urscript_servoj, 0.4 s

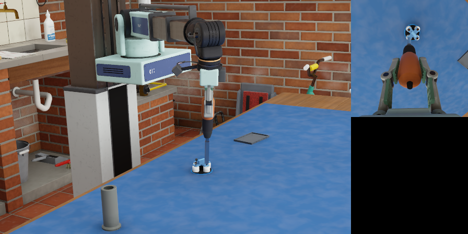R joints 37 92 141 140 1 -102 -68, 611 -423 968, -12 12 -99, -49 85 16, 37. Torso joints 677. Base. Camera 1467 -1854 1379, -55 80 -25, 83 55 -4
servoj([0.6538, 1.6048, 0.141, 0.140, 0.0237, -1.7734, -1.1790])
rq_move(156)
set_torso([0.677])
set_base([0.000, 0.000, 0.0000])

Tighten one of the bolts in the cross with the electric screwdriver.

servoj([0.6546, 1.6040, 0.142, 0.141, 0.0263, -1.7813, -0.6160])
rq_move(202)
set_base([0.000, 0.000, 0.0001])
